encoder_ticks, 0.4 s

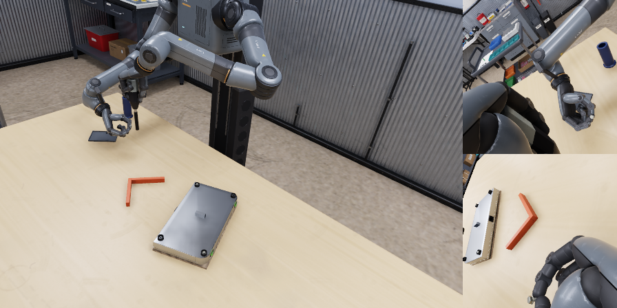R joints 21 13 -26 71 84 -79 23, 441 24 100, -75 64 -15, 59 56 -58, 0, tips 17 39 107, 24 51 109, 6 44 68, -13 41 60. L joints 17 61 -21 131 79 -69 -17, 467 150 304, 0 -2 -100, -37 93 -2, 23, tips 17 -29 123, 25 -67 124, 6 -70 124, -14 -43 57. Torso joints 772. Base. Camera 923 1168 848, -55 -60 -57, -77 63 9
2282,2200,1757,2851,2999,1146,2311,0,17,39,107,24,51,109,6,44,68,-13,41,60,2246,2742,1815,3534,2942,1260,1855,23,17,-29,123,25,-67,124,6,-70,124,-14,-43,57,772,0,0,2048

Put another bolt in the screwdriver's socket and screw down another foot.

2171,2179,1783,2945,2992,1231,2457,0,18,42,106,24,47,106,6,44,68,-13,41,60,2293,2691,1727,3576,2908,1247,1861,8,20,-62,109,25,-53,120,5,-49,115,-13,-43,57,772,0,0,2048
